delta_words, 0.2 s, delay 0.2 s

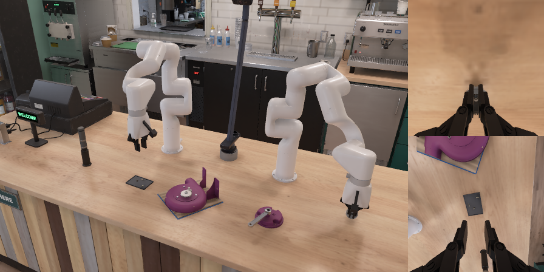R -285 727 1384, 1 100 -1, -63 0 -77, 30. L 619 909 1140, 1 100 0, -90 1 44, 7. Camera 962, 0 44 90, 100 0 0

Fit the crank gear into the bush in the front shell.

R right 43 up 12 near 23 tipnear 4 ccw 12 tipright 6 close 4 L left 33 up 39 away 5 tipaway 2 ccw 5 tipleft 4 close 7
